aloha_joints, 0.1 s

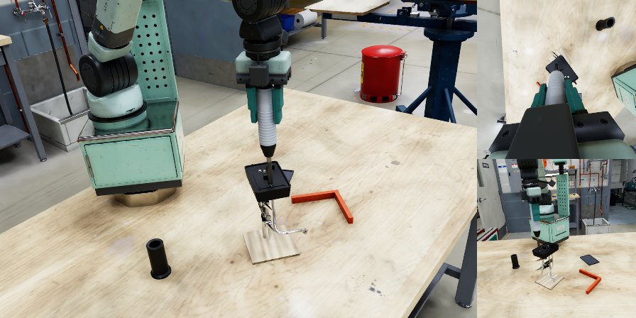R joints -42 30 5 83 -3 68 68, 367 347 367, 0 0 -100, -34 -94 0, 35. Camera 1174 269 727, -87 2 -49, 7 99 -9
[-0.736, 0.517, 0.092, 1.447, -0.048, 1.185, 1.184, 0.38]

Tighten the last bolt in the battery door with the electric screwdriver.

[-0.735, 0.522, 0.091, 1.437, -0.049, 1.191, 1.183, 0.00]
